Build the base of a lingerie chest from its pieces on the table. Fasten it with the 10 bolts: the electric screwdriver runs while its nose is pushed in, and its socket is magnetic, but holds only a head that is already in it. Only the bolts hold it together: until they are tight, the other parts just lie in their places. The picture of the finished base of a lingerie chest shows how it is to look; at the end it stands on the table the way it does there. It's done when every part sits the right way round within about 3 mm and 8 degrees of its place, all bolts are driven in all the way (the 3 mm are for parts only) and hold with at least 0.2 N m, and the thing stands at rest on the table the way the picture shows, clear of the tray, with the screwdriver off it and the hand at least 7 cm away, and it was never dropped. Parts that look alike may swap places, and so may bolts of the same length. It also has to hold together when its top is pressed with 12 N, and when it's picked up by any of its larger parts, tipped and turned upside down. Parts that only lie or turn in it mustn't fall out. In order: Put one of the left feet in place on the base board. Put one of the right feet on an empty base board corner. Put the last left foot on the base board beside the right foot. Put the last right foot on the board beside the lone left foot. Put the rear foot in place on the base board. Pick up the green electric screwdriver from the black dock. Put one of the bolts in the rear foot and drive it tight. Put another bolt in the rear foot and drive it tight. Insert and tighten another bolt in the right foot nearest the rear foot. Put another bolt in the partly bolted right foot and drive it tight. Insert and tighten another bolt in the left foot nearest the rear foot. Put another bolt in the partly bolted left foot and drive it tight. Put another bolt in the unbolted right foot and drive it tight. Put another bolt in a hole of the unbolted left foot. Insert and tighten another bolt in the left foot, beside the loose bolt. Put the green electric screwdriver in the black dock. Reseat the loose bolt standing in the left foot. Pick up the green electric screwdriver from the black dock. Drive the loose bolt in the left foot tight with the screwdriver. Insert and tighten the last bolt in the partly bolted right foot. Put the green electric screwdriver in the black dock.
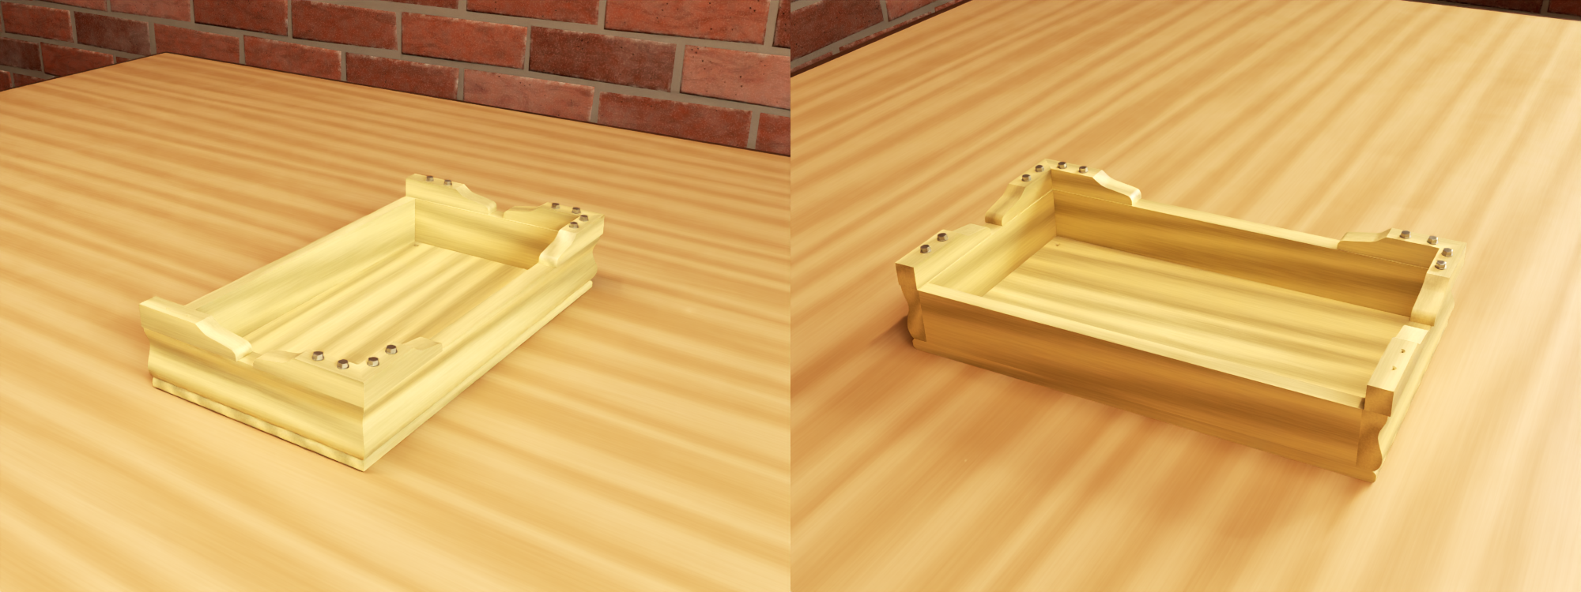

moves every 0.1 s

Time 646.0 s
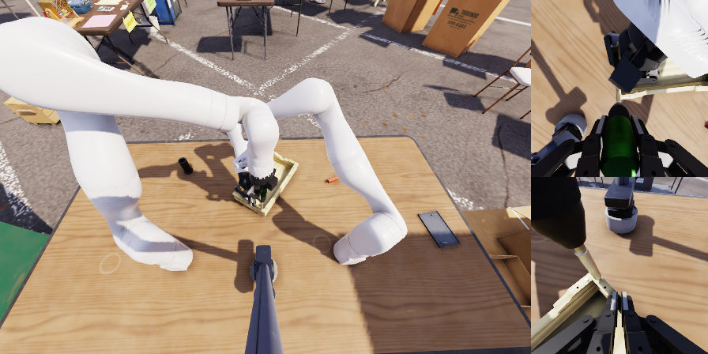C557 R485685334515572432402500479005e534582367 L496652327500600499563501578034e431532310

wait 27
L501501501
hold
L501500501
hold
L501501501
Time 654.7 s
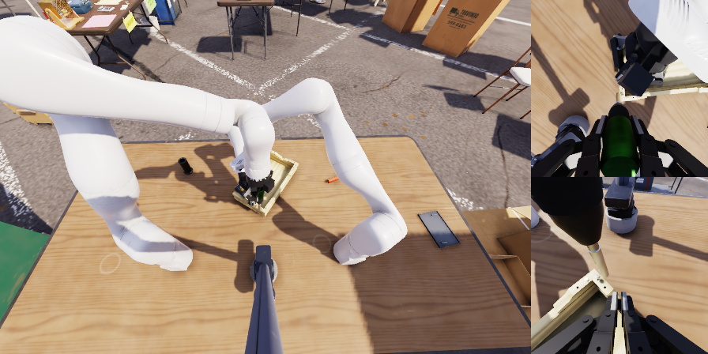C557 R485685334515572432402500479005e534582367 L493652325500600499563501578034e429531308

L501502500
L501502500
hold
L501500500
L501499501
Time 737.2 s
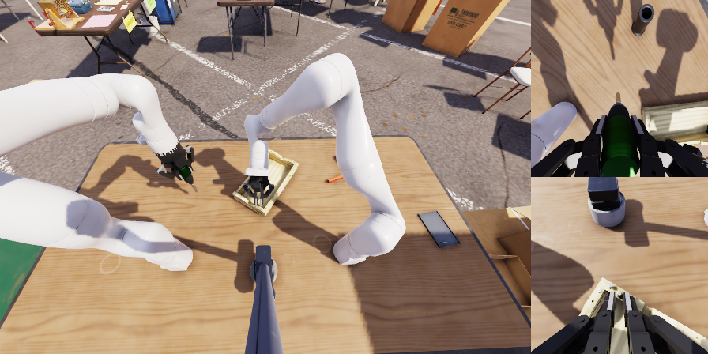C557 R492683332498582443400501505012e532558344 L427641341502600502563497578034e413527270

R500496501 L504499497
R500491503 L508498493
R500486504500500500496 L513498489
R497482505498497500500 L519498485
R494483504495491499500 L525498481
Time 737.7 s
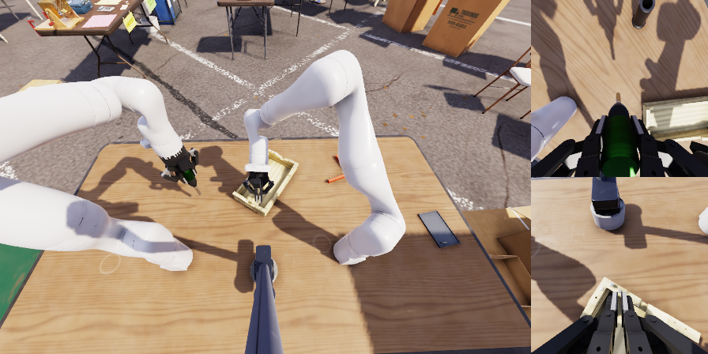C557 R492677334498582442400501503005e533556342 L433641337502600502563497578034e412528267

R491489501492487499500 L532497478
R486496497491486499500 L540496474
R486504495491487500500 L545496475
R489509496492490500500 L548497478
R495513498495494500500 L550497485
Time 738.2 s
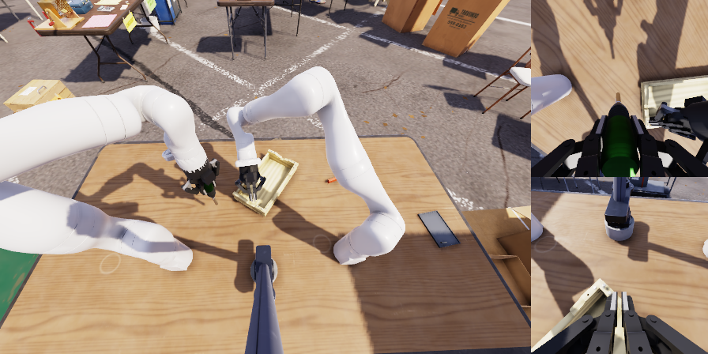C557 R486675333512574434401500483005e524568349 L451640326501600503563497578034e410528265

R497514498498497500500 L552496492
R499514499 L552496501
R500514500 L552498508
R500512500 L548500512
R500509500 L542504512
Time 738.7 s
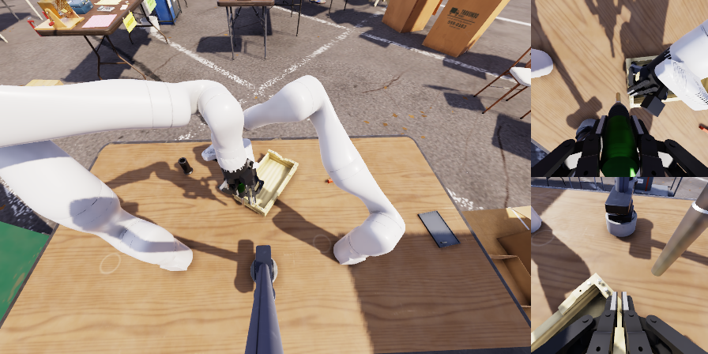C557 R485683333514572432402500479005e521574352 L480639325501600502563498578034e416527290

R500507500 L534508510
R500505500 L525513508
R500504500 L516515505
R500503500 L508516503
R500503500 L502513500
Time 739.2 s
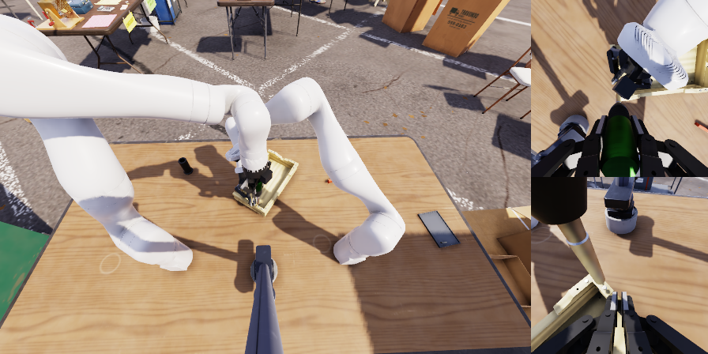C557 R485685333514572432402500479005e521575352 L492646329501600502563498578034e425530304

L499510500
R500504500 L499507500
L500505500
L500503500
hold
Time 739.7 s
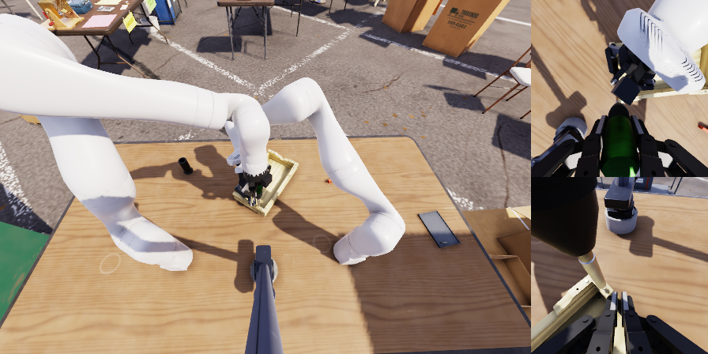C557 R485685333514572432402500479005e521575352 L492650329502600502563497578034e426530306

L500501500
hold
hold
hold
hold
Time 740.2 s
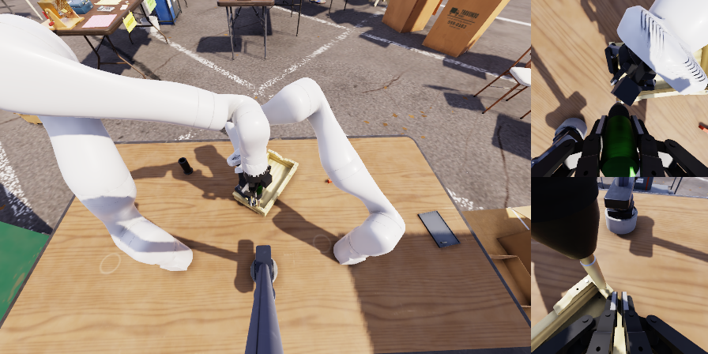C557 R485685333515572432402500479005e521575352 L492650329502600502563497578034e426530306

hold
hold
hold
hold
hold
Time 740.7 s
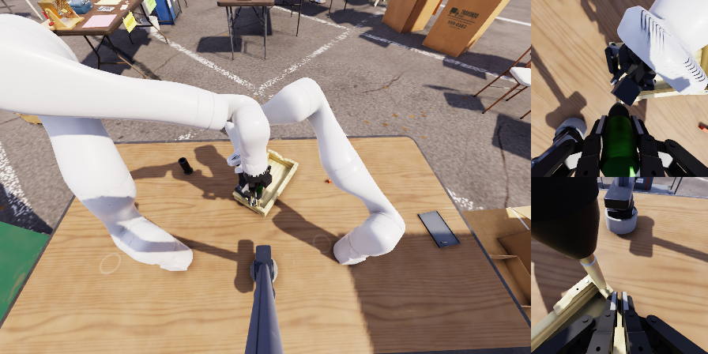C557 R485685333515572432402500479005e521575352 L492650329502600502563497578034e426530306

hold
hold
hold
hold
hold
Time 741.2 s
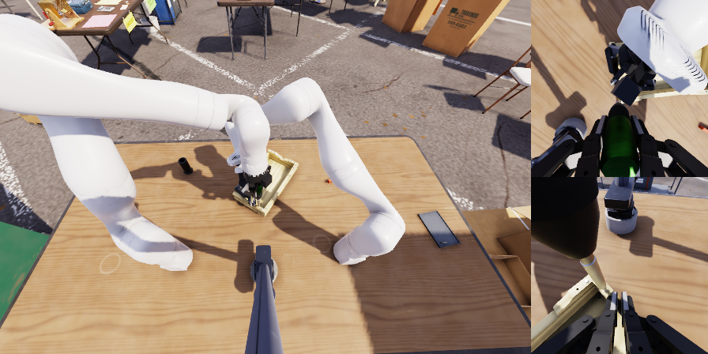C557 R485685333515572432402500479005e521575352 L492650329502600502563497578034e426530306

hold
hold
hold
hold
hold
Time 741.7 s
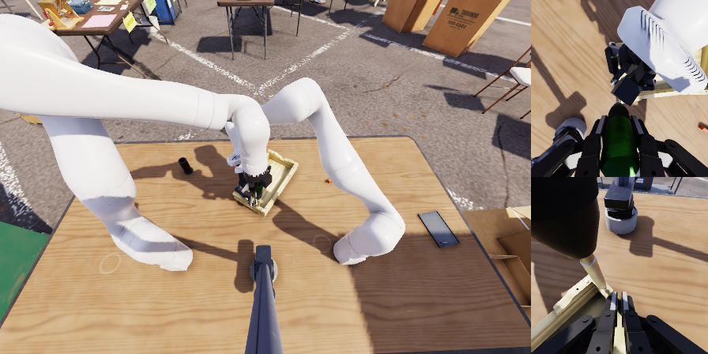C557 R485685333515572432402500479005e521575352 L492650329502600502563497578034e426530306

hold
hold
hold
hold
hold
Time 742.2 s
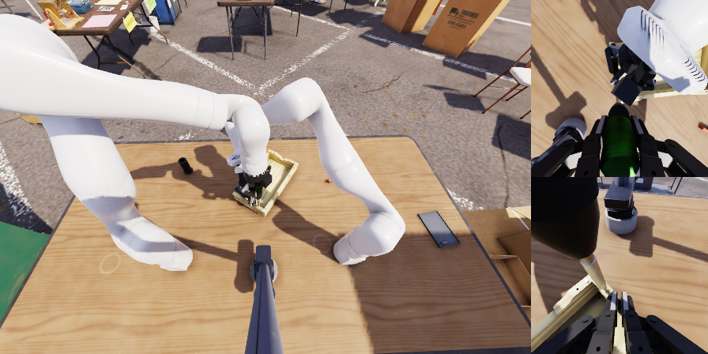C557 R485685333515572432402500479005e521575352 L492650329502600502563497578034e426530306

hold
hold
hold
hold
hold
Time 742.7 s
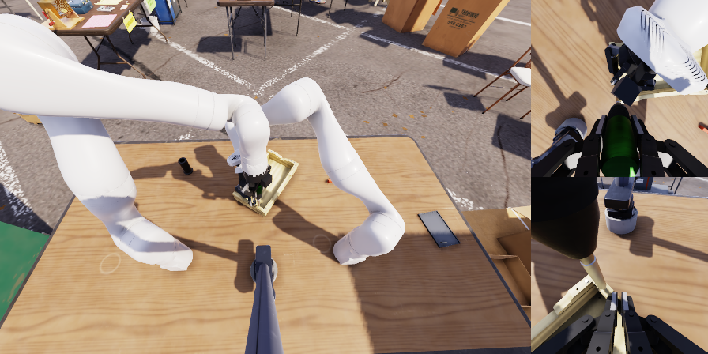C557 R485685333515572432402500479005e521575352 L492650329502600502563497578034e426530306

hold
hold
hold
hold
hold
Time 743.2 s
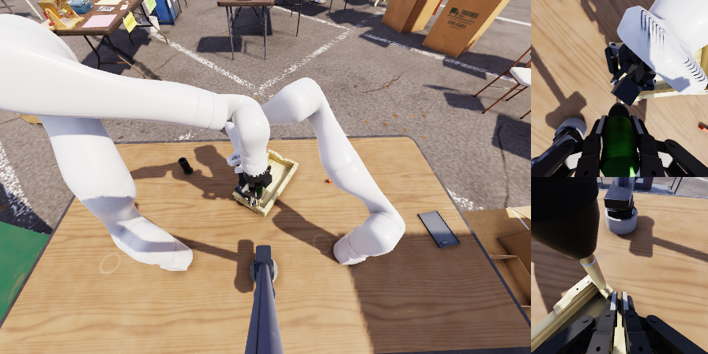C557 R485685333515572432402500479005e521575352 L492650329502600502563497578034e426530306

hold
hold
hold
hold
hold
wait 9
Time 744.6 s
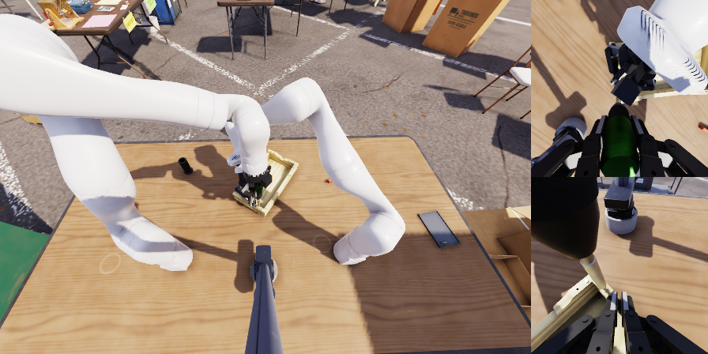C557 R485685333515572432402500479005e521575352 L492650329502600502563497578034e426530306

hold
hold
hold
hold
hold
hold
